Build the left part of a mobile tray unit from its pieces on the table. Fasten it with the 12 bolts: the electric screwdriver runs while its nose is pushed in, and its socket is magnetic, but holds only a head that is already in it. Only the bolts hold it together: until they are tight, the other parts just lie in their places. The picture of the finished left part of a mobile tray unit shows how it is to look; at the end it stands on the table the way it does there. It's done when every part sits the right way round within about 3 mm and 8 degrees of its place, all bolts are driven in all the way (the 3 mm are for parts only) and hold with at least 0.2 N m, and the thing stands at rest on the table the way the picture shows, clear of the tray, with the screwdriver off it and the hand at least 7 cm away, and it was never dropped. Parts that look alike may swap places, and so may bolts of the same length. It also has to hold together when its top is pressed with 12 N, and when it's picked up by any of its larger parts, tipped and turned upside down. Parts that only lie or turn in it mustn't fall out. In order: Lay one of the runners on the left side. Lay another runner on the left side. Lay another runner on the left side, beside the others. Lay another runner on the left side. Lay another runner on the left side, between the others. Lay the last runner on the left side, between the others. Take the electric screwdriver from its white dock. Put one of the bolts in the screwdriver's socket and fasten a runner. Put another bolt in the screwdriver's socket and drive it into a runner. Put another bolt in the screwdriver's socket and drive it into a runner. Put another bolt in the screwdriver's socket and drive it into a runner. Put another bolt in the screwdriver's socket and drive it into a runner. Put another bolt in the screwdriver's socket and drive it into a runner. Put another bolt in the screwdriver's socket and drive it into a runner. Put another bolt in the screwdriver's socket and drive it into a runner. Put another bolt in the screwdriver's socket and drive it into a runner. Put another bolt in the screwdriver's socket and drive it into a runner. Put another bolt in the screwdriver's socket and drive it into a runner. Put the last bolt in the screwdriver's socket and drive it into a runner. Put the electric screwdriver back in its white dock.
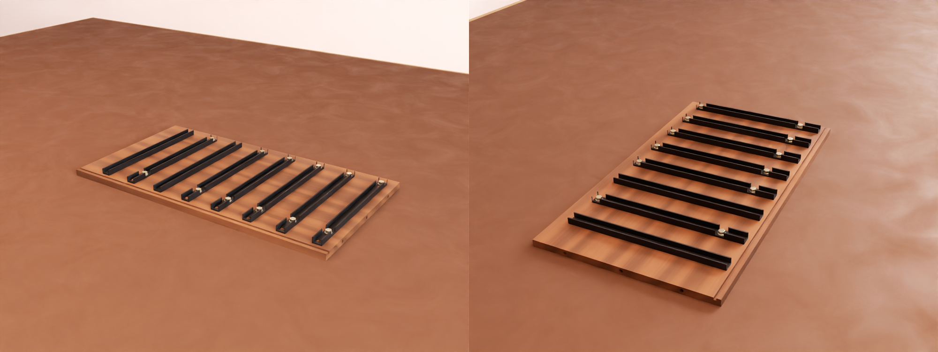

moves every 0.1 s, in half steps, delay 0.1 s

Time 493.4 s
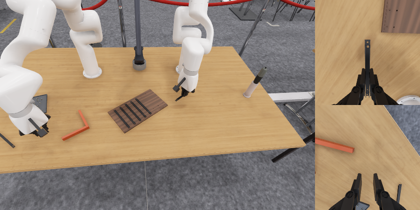C550 R373671345500600500438500421026e406563434 L549670416500600500439500579008e559549501

R395512479500490500500 L470500506500538500500
R391512480498492500500 L469500506500540500500
R399514483498494500500 L469500506500538500500
R409518485500492500500e467536464 L466500504500540500500
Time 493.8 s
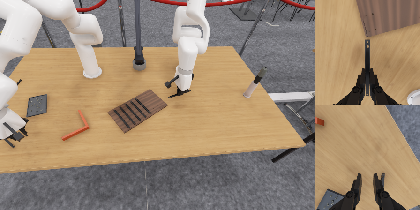C550 R351674341500600500443500418026e398569426 L543670417500600500463500593008e560549502

R420526492500494500500 L466502504500540500500
R442530491498496500500 L469502506500538502500
R461534495498498500500 L467504506500538502500
R482532498 L464502505500538500500
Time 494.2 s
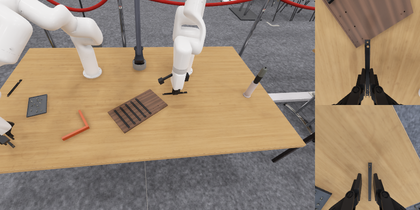C550 R337680340500600500446500416026e392576420 L536670418499600500492500600008e560549500

R494524499 L464504505500540500500
R500516498 L466504504498540500500
R500510500 L467506506500540502500
R500502500 L465504507500538500500
